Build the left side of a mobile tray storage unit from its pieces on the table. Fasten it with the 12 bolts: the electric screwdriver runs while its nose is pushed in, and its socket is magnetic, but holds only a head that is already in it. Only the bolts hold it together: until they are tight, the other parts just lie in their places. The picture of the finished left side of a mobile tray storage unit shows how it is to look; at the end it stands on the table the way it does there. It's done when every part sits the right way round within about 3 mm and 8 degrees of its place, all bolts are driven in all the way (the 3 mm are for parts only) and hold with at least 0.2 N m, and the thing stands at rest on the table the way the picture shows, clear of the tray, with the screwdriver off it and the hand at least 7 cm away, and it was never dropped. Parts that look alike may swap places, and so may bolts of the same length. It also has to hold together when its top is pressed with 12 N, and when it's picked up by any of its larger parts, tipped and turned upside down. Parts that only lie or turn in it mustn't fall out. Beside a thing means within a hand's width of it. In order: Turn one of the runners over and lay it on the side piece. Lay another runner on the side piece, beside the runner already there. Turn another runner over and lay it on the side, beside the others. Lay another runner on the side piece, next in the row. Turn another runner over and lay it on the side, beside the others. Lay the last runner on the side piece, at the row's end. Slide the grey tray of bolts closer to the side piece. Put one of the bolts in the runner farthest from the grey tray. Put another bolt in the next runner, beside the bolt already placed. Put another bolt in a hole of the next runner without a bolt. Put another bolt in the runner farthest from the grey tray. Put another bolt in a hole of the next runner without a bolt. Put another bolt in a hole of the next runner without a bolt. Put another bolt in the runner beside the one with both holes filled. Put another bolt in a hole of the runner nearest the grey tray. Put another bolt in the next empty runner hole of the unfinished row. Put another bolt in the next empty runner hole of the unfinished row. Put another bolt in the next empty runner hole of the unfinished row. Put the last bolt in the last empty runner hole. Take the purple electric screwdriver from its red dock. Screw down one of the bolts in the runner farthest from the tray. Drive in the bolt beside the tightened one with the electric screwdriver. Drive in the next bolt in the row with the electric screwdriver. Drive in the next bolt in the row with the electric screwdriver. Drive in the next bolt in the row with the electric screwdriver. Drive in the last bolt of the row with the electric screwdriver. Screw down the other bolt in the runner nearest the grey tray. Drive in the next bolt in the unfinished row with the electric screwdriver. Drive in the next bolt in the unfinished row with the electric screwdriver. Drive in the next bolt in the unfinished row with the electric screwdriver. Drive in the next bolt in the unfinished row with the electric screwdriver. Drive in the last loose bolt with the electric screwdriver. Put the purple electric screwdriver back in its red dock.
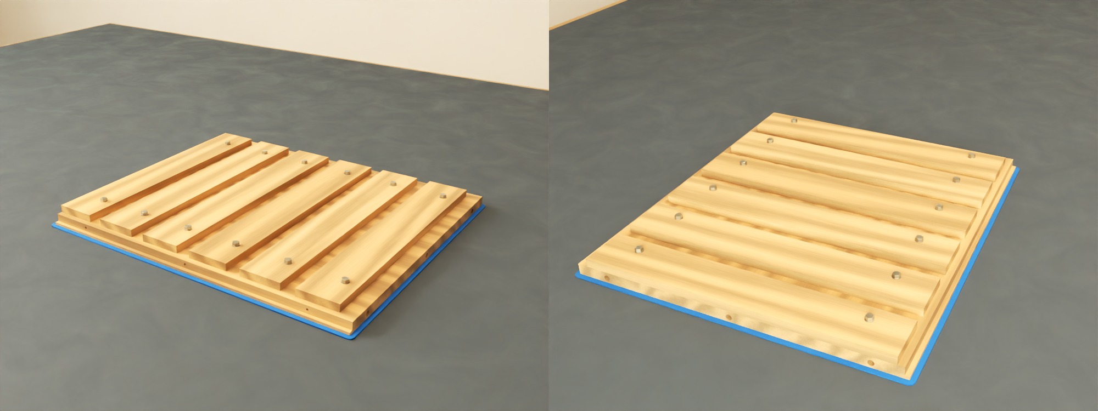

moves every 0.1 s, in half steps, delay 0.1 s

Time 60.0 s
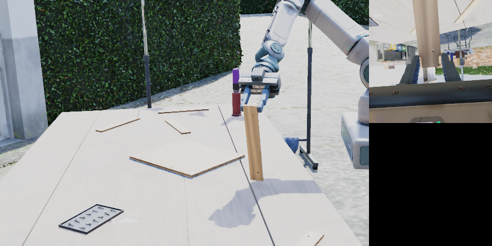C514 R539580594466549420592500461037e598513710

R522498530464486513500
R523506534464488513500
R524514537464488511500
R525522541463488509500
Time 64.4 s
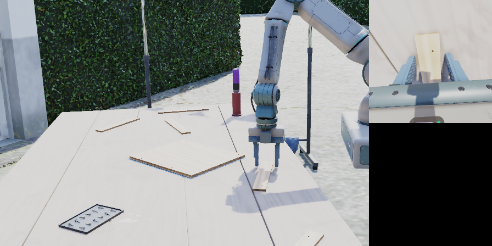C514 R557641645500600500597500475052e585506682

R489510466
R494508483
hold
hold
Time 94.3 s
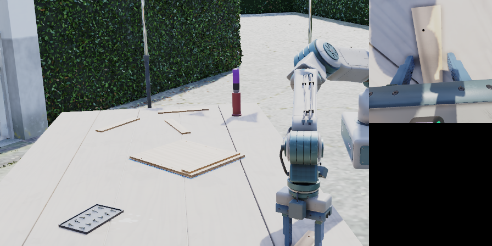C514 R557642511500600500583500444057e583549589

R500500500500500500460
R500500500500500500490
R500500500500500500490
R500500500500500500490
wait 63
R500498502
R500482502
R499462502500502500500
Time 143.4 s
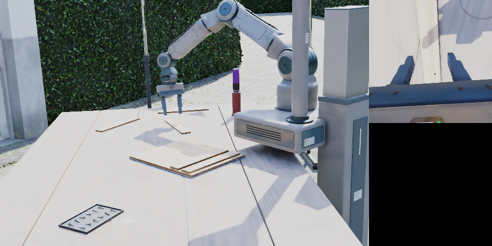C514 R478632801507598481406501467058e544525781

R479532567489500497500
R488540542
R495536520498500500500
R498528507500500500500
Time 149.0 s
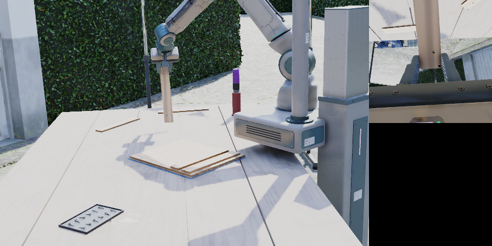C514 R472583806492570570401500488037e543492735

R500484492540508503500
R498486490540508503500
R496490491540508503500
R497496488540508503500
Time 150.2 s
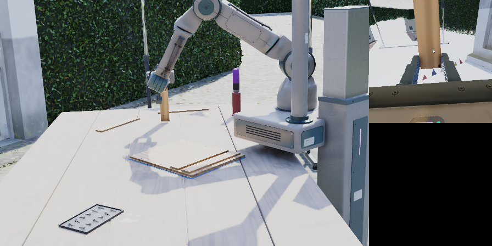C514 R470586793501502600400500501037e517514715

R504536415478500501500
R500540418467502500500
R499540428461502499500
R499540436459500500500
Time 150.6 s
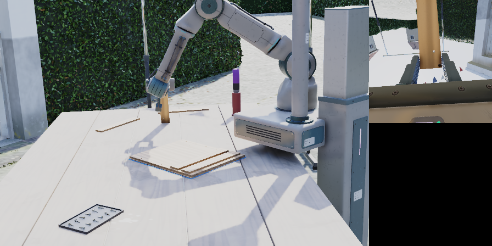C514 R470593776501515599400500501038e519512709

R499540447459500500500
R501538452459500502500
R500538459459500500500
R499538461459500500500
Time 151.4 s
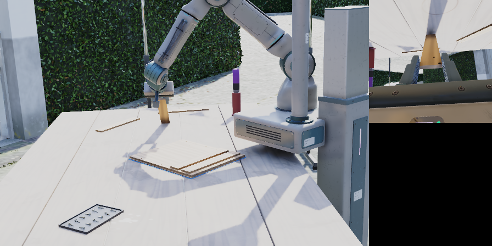C514 R470609757501566575400500501038e526503717

R501540477459500500500
R500538482457500500500
R500540484457500500500
R498540484459500500500
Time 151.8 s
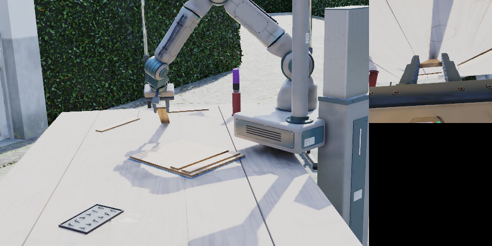C514 R470617752501584554400500501038e528502725

R501544485459500502500
R501544485459500502500
R503550487459500500500
R502556483459500500500e498542585
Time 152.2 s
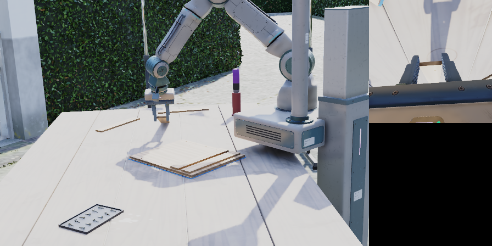C514 R470625749500596529400500501038e529504737

R500562484463500501500
R499560488471500501500
R500552492482500500500
R501540496490500500515
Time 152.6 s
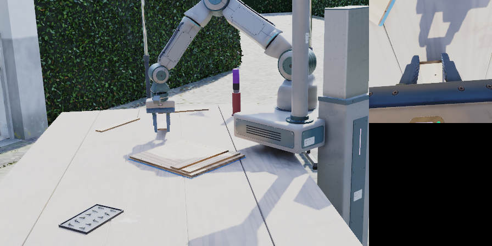C514 R470637746500600504400500501038e528513752

R504524499496500501514
hold
hold
R500502502
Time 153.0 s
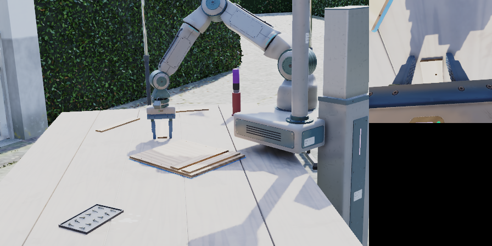C514 R470642745500600500400500501053e527517754

R501498512
R502494526
R502490549
R500492566
R497496573
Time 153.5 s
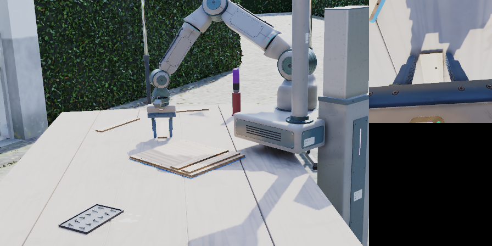C514 R470641750500600500400500501052e528517757

R496500569e516520541
R497504554
R500508541
R499508523
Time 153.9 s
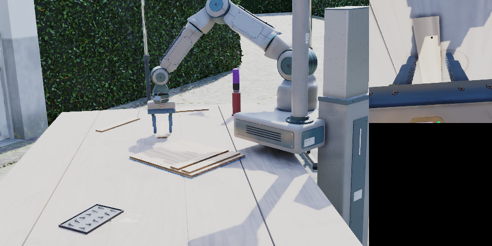C514 R469641764500600500400500501052e531520765

hold
hold
R500498500500500500460
R500500500500500500460
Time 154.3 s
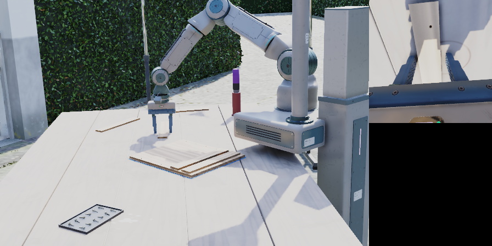C514 R469642767500600500400500501052e532521766

R500500500500500500460
R500500500500500500490
R500500500500500500490
R500500500500500500490
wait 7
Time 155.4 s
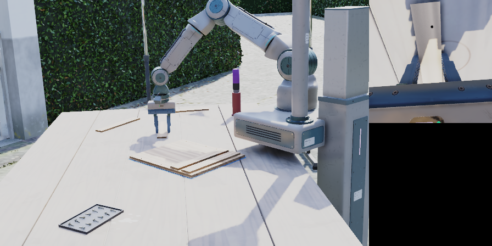C514 R469642767500600500400500501037e532521766

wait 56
R502496500
R501480498
R503456497500498500500
R516430490500492500500
R533418484500482500500
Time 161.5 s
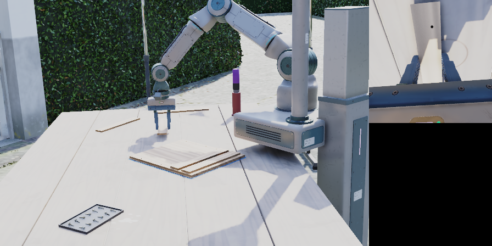C514 R470636766500600500400500500037e533519765

R552438477500472500500
R561468473500464498500
R565492470500460498500e538468505
R562496468500460498500
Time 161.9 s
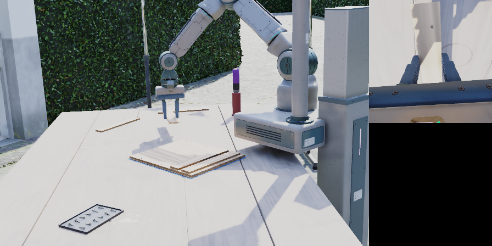C514 R480626761500600500402500480037e542507763

R558498467500460500500
R553498464500460500500
R551498463500458500500
R551498463500460498500
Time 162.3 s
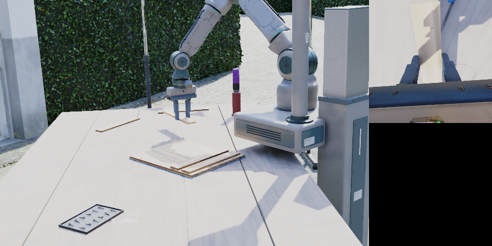C514 R491626755500600500412500453037e549502763

R546498462500460498500
R544498460500460500500
R541498457498460500500e517488494
R538498455500460500500
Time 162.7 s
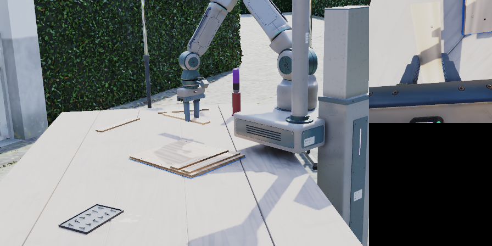C514 R501625747500600500428500430037e552497760

R534500454500460498500
R532500453500458498500
R528500454500458500500
R524500455500460500500e500494490
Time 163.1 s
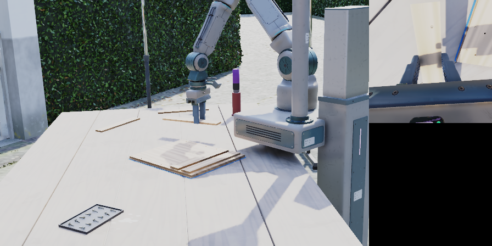C514 R507625738501600500451500413037e554495758

R517498451500460500500
R512498450500460500500
R510498448500460500500
R507500447498460500500
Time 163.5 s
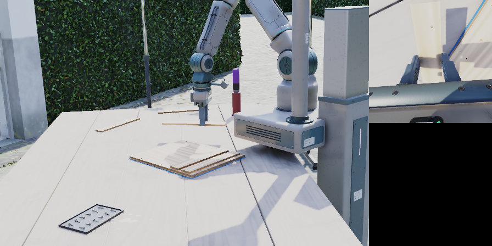C514 R510625728500600501478501402037e553494755

R505502443498460500500
R503500437500460500500e472510488
R501500436500460500500
R497500437500458500500
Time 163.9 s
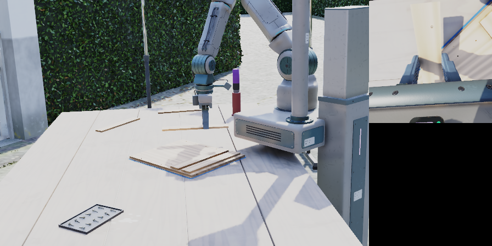C514 R511625716500600500506500400037e549495752

R493502440500458500500
R489500439500460500500
R485500440500460500500
R483502438498460500500
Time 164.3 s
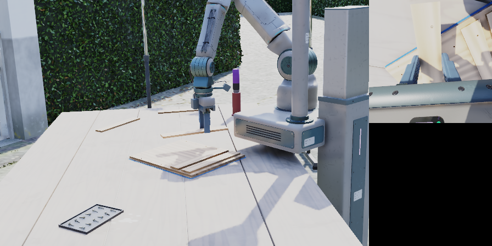C514 R510625703500600500534500406037e542498749

R478504435500460500500
R473506434500460500500
R476516436500462500500e449540478
R480526443498466500500
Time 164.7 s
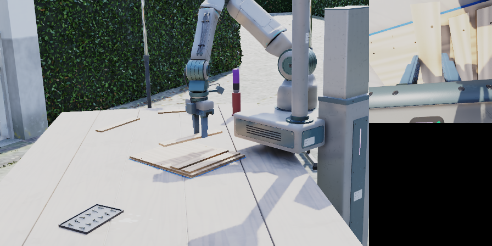C514 R505626690500600501559500419037e534503745

R488536462499478502500
R495536479500488502500
R500526492
hold
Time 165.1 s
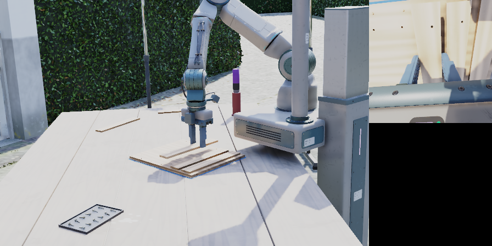C514 R503633683500600500570500429037e525510740

hold
hold
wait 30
R500502500
R498510500
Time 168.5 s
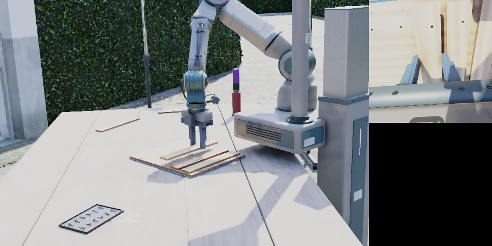C514 R503634683500600501570500428037e524511739

R498520500
R498524500
R498520500
R500514500
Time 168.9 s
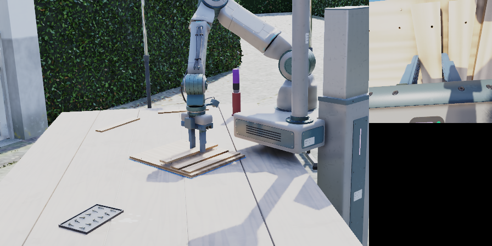C514 R502637683500600501570500429037e522513739

R500510498
R500506498500498500500
R500504498
hold
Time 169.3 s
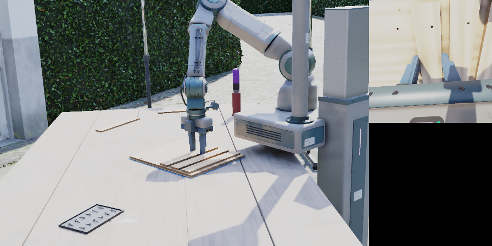C514 R503639683500600501570500429037e521514738

R498502500500500500500
R498502500500502500500
hold
hold
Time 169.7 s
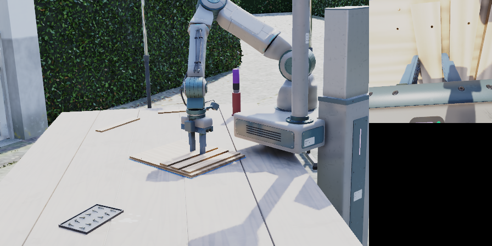C514 R502639683500600500570500429037e521515738

R500502500500500500500
hold
R500504498
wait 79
R500502500500500500514
R500502500500500500506
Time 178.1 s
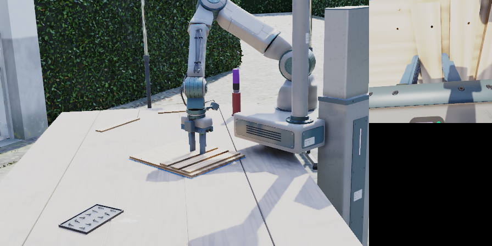C514 R502639683500600500570500429037e521515738

hold
hold
R500498500
R499482504
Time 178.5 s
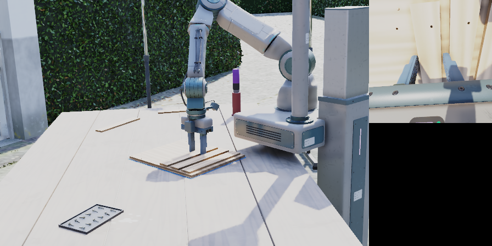C514 R503640683500600500570500429043e521515738

R500462508e521478519
R501444529500504500500
R500438551500506500515
R501450578500508500500
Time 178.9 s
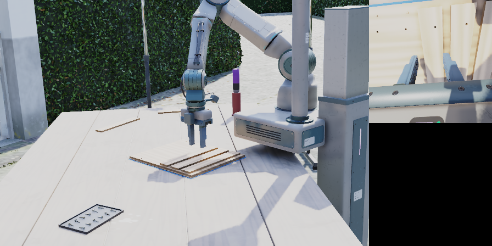C514 R502632686500600500569500428043e525510742

R503470596500510500500
R505488604500512500500e560486566
R506496606500512500500
R505498610500510500500
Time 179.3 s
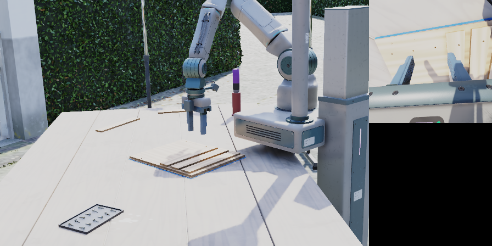C514 R503626705500600500564500423058e538504753

R504496614500512500500
R504494616500512500500
R504496614500512500500
R504498614502512500500e556508552
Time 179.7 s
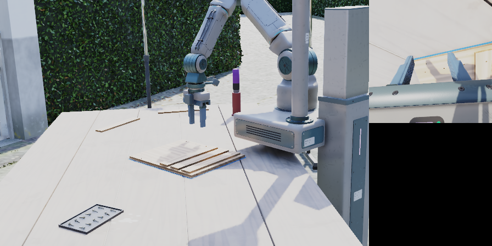C514 R504625728500600500557500418058e550502765

R504502616502512500500
R506500616500512500500
R507498614500510500500
R505494610500510500500
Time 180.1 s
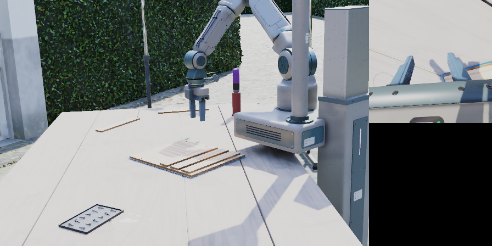C514 R505625751500600500550500414058e562504775

R502494607502512500500
R504498608502512500500
R505500610500512500500e538526536
R506500614500512500500
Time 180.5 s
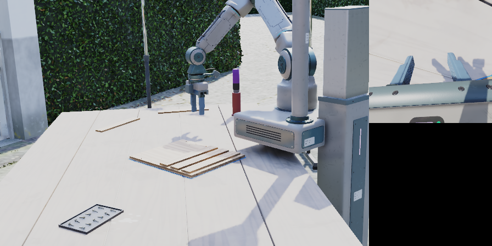C514 R505624773500600500544500410058e571507782

R504496614500512500500
R501494613502512500500
R501492611502512500500e524532529
R504494614502512500500
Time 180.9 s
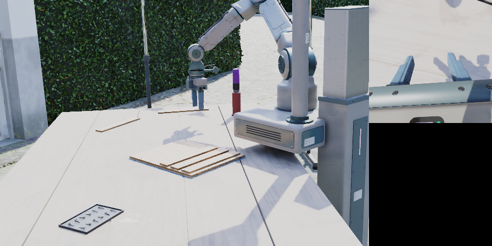C514 R506623796501600500536500407058e577513788

R506496614500512500500
R506498616500510500500
R506500614500510502500
R506502614502512501500
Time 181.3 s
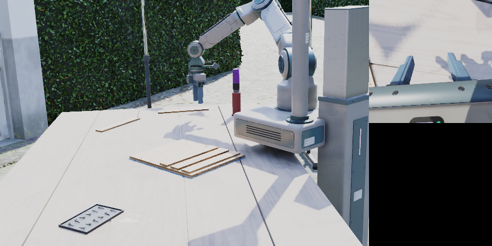C514 R507622819501600500529499404058e580520794

R503502613502512500500
R501500611502512500500e485556524
R503498613500512500500
R506496608500512500500
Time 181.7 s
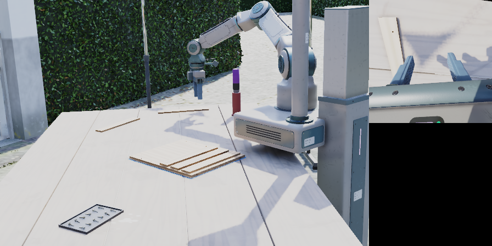C514 R507623842500600500521500402058e578530799

R504496598502510500500
R500496576502508500500
R501498555
R501500529
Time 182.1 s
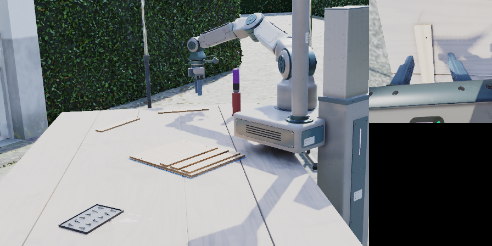C514 R508622861500600499514499401058e571544802

R500500510
hold
hold
hold
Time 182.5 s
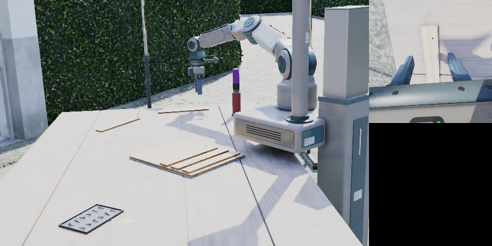C514 R508622863501600500514500401058e570545802

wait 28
R498502500
R489512499500502500500
R479526497
R466548494
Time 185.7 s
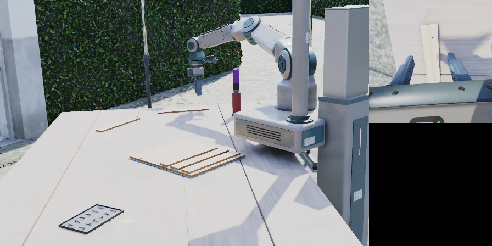C514 R507623863501600500513500401058e569545802

R457564492
R461570493
R474564496
R489550499500502502500
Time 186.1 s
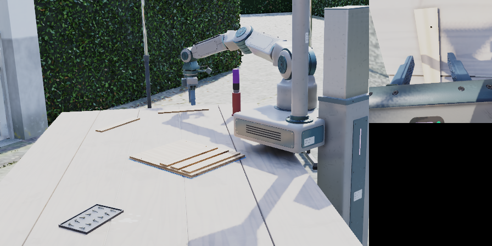C514 R499635861501600500513500401058e561554801

R498536500
R502518500
hold
R500500500
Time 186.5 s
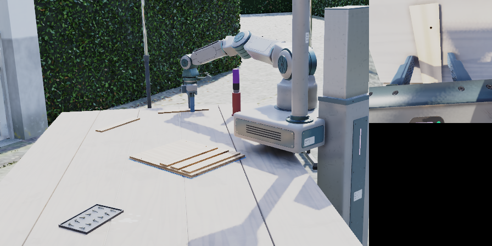C514 R499642861500600500512500401058e560559801

R500500500502500500460
R500500500500500500460
R500498500500500500460
R500500500500500500490
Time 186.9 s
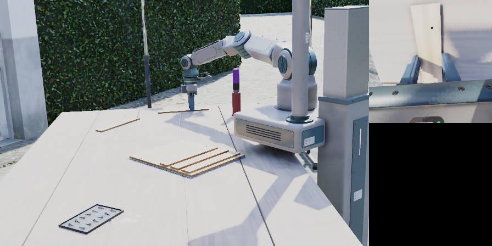C514 R499642861500600500512500401037e560559801

R500500500500500500490
R500498500500500500490
hold
hold
hold
R500500500
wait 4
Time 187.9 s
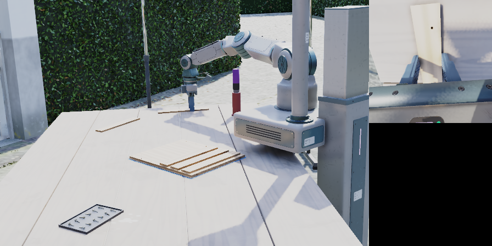C514 R499642861500600500512500401037e560559801

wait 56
R500498500
R500480500
R499460496e511478501
R496436484500498500500
R492426467500496500500
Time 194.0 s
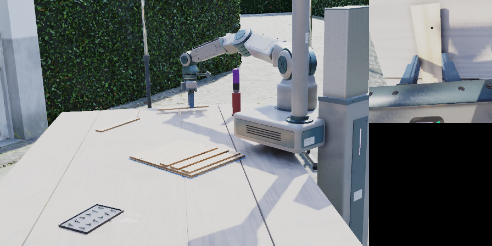C514 R499637861500600500512500401037e560557801

R483436438500492500500
R475460407500490500500
R471484392498488500500e520438489
R473490391498488500500
